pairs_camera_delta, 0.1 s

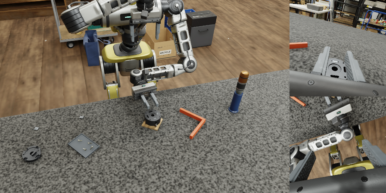R 1 -254 1082, 0 77 64, -98 13 -16, 96. L 33 37 1121, 36 65 -67, -93 24 -27, 31. Base. Camera 842, 1 -77 -64

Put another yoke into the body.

R: position x=-38 y=+20 z=-7 rotation rx=-0.6 ry=+6.5 rz=+6.0 grip=-4 | L: position x=+8 y=-20 z=-8 rotation rx=-3.1 ry=+10.6 rz=-0.4 | base forward=+0 left=+0 turn_left=+0.0
